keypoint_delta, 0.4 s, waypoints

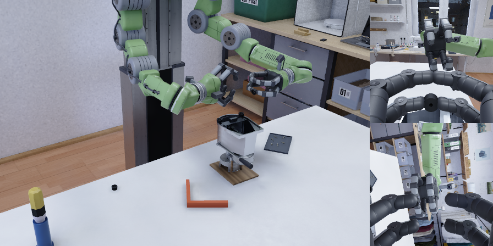R 163 486 1267, 73 5 68, 13 -99 -6, 32, tips 18 -24 131, 18 24 131, -18 24 130, -18 -24 131. L 241 513 1300, -80 1 -60, -60 0 80, 0, tips 18 7 130, 18 -4 130, -18 -15 130, -18 15 130. Base. Camera 1597, 1 45 89, 100 -1 0

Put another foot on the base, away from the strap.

R508507502495488508481487514t500500500i500500500m500500500r500500500 L458483469496450514500450505t500494496i500510494m500508496r500491496
